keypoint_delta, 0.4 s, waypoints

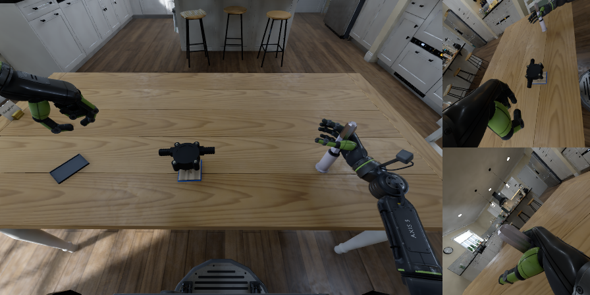R 334 419 418, -86 0 51, 51 -4 86, 83, tips 21 -2 126, 21 97 127, 4 95 126, -12 90 124, -29 79 110. L -332 290 303, -7 100 -2, -76 -7 -65, 5, tips 17 -33 107, 18 -62 108, 6 -43 74, -10 -40 66, -21 -39 60. Base. Head 0 50. Camera 581, 0 77 64, 100 0 0

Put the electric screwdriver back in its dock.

R500500500494501488507500510t494490497i500509497m500512499r500517498l500525493 L500500500500500500500500500t501500500i500500500m500500500r500500500l500500500 B500500500
